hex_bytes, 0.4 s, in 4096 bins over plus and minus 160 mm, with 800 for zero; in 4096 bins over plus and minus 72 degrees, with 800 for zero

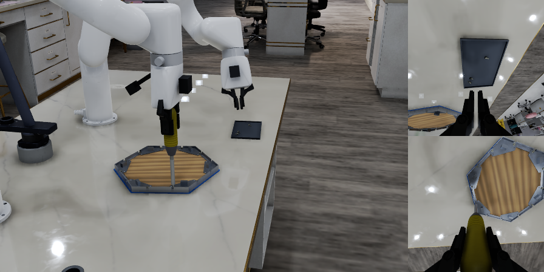R -90 423 1078, 1 100 0, 29 0 96, 34. L 110 520 1502, 11 93 -36, 99 -15 -8, 6. Camera 620, -1 39 92, 100 2 0

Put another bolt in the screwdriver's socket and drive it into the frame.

800800800800800800FEF8739C780475E8AA3F4E8F
